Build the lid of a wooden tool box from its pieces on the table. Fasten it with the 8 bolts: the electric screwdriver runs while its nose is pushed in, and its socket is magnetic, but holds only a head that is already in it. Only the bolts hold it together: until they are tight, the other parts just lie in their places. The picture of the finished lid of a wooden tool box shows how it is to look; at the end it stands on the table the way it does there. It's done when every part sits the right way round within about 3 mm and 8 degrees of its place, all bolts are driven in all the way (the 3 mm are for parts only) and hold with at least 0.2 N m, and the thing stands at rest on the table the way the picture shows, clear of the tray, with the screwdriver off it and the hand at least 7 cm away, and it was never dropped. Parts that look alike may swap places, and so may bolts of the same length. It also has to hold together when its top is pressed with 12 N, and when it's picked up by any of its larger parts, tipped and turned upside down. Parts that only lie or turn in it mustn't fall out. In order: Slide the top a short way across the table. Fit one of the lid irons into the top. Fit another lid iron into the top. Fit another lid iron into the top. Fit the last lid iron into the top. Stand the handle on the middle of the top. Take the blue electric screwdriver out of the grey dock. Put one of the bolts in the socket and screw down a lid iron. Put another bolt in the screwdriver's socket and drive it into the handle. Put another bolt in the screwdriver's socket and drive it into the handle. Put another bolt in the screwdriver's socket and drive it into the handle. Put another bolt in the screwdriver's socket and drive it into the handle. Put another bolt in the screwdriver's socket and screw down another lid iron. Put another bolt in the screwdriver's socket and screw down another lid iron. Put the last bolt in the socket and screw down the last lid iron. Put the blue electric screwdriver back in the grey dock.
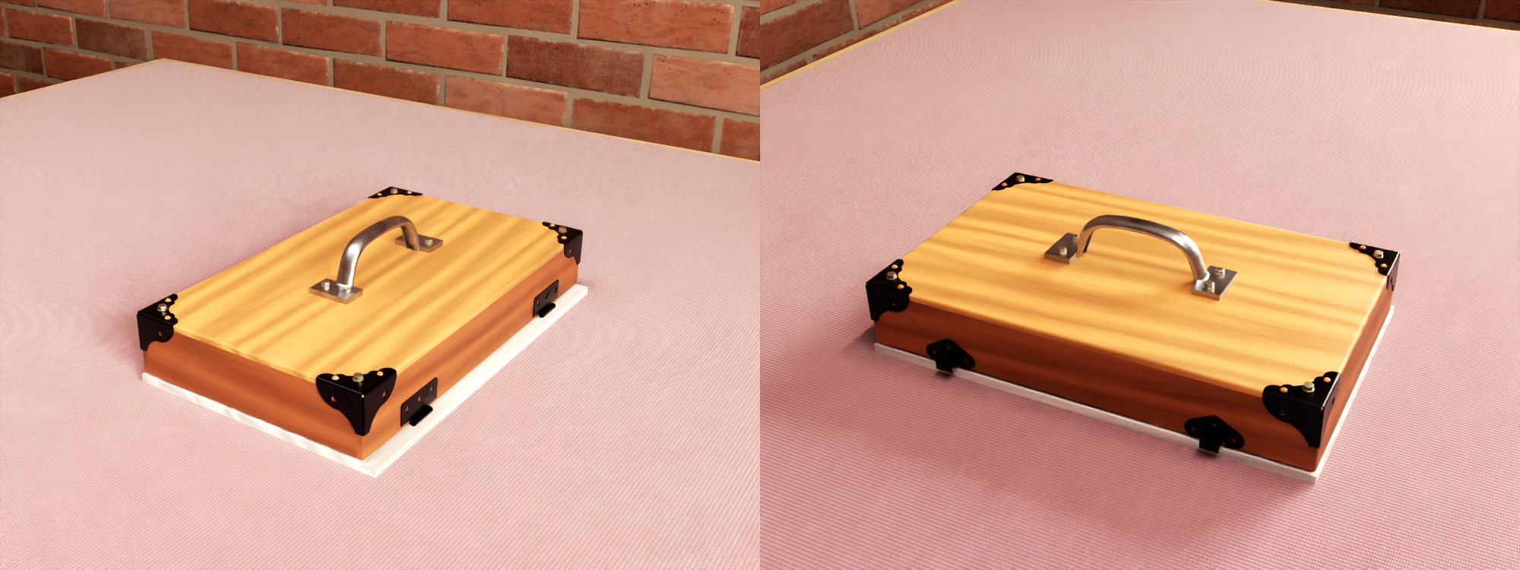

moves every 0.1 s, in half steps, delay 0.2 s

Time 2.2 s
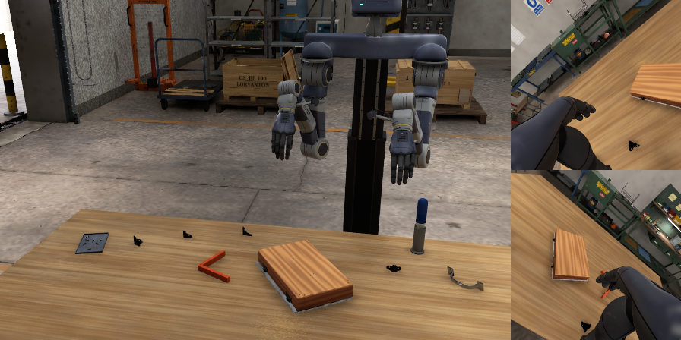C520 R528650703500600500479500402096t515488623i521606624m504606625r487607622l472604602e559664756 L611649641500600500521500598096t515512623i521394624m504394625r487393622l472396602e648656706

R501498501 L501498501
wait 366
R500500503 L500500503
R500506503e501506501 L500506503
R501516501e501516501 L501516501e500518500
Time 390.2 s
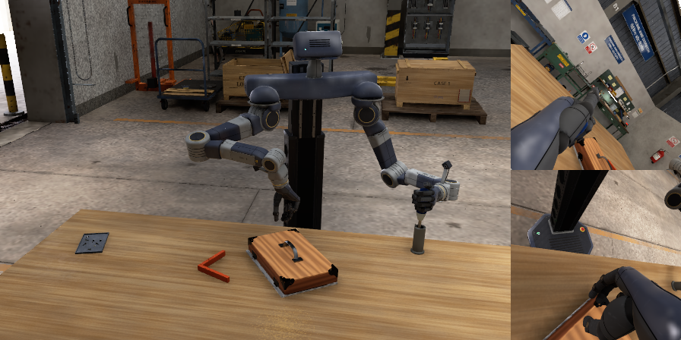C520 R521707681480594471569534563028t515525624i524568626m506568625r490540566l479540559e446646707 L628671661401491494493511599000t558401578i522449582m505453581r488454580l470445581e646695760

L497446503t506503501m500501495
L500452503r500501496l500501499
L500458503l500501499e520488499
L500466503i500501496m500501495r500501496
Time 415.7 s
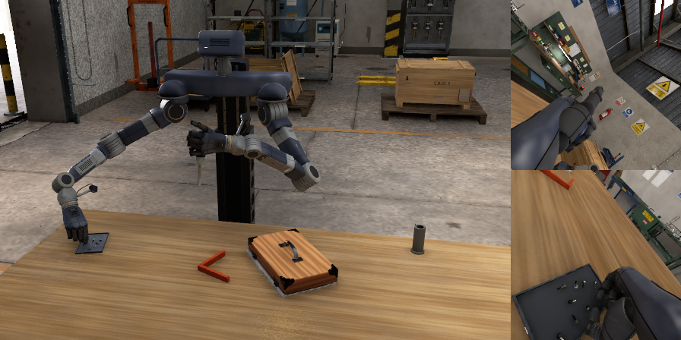C520 R338730676503600496553495416003t517534606i518560608m507543574r490540566l479539559e349663767 L439623680408483536534513593000t564404579i522457579m505460577r489461576l471452577e547683722

hold
hold
hold
hold
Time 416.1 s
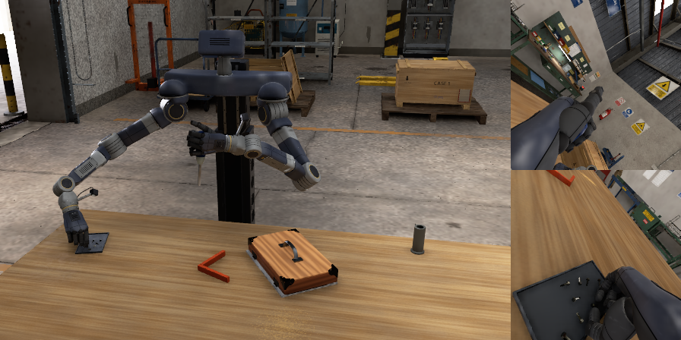C520 R338732676502600496553495416003t518533606i518560608m507543574r490540566l479539559e349664767 L439623680408482536534513593000t564404579i522457579m505460577r489461576l471452577e547683722

hold
R501500501
R501502501
hold
R501504501
Rt500505500i500495500
hold
Ri501495500 L501498501
Ri501495500
Ri501495500
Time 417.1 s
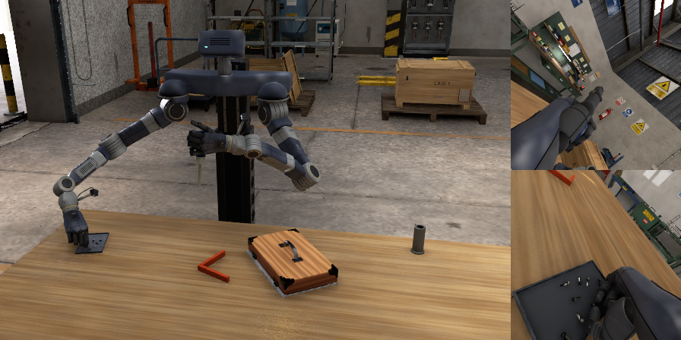C520 R338732676502600496553495416000t518537606i519556608m507543574r490540566l479539559e350664766 L439623680408482536534513593000t564404579i522457579m505460577r489461576l471452577e547683722

R503506503t500502500
Rt500503500
Rt500500499
Rt500502498i500497498m500500498r500501498l500500499
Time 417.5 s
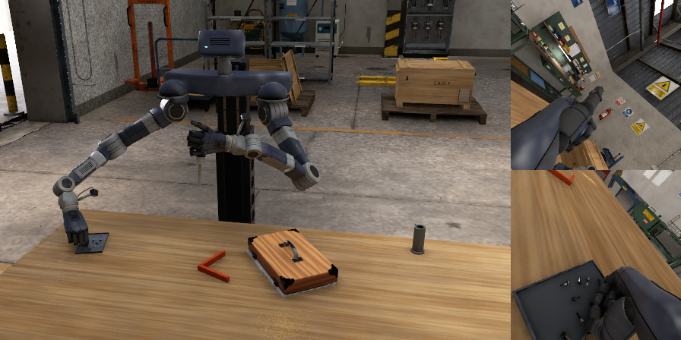C520 R338732676502600496553495416000t518538606i520552608m507543574r490540566l479539559e350664766 L439623680408482536534513593000t564404579i522457579m505460577r489461576l471452577e547683722

Rt501504498i501496498m500500497r500500497l500500497e532550491
R503502503m500500497
R502498504m500500497r500500497
R502490504i500496498m500500497r500500497l501501498
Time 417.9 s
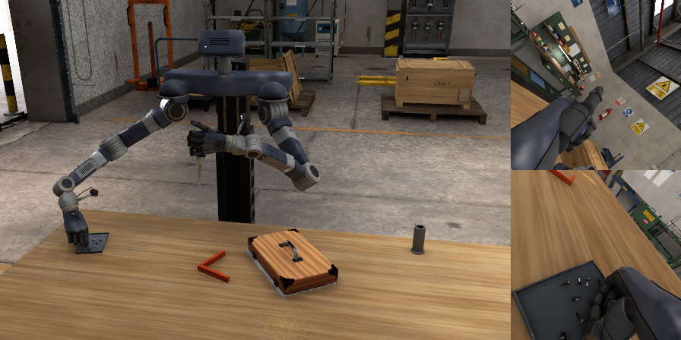C520 R338732676503600496553495416000t517538606i520551607m507543572r490540564l479539557e353670766 L439624680408482536534513593000t564404579i522457579m505460577r489461576l471452577e547683722

R502482504m500500497l501501498
R501474501m500500497r500500497l501501498
R501468501m500500497l500500498
R501470501m500500497r500500497l500500498
